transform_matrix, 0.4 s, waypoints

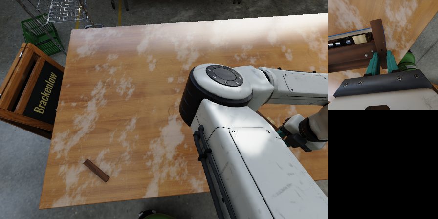R 728 -127 174, -1 0 -100, -50 -87 0, 23. Base. Head 20 68. Camera 496 214 706, 35 13 -93, 34 -94 0
matrix: 0.867 -0.498 -0.006 0.728 -0.498 -0.867 0.000 -0.127 -0.006 0.003 -1.000 0.174; gripper: 0.023
base: 0.000 0.000 0.000
head: 0.349 1.188

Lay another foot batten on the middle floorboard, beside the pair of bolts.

matrix: 0.867 -0.497 -0.007 0.728 -0.497 -0.868 0.000 -0.127 -0.006 0.003 -1.000 0.173; gripper: 0.038
